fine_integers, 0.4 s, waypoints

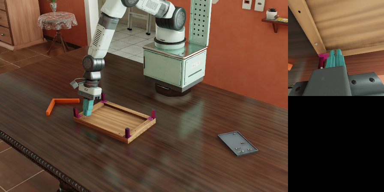R 517 -91 46, 28 2 -96, -9 100 0, 5. Camera 1365 983 815, -67 -58 -46, -65 76 0
51737,-9144,4643,-1255,28516,154,469

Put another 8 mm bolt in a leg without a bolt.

52343,-9098,4479,-1375,28429,134,477
